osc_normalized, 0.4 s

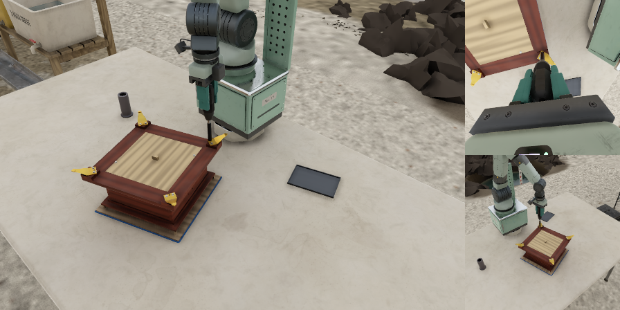R 270 126 1047, 0 1 -100, -97 -26 0, 31. Camera 862 762 1583, -56 -52 -64, -68 73 0

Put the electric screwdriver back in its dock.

[-0.019, -0.323, 0.044, 0.000, 0.000, 0.000, 1.00]
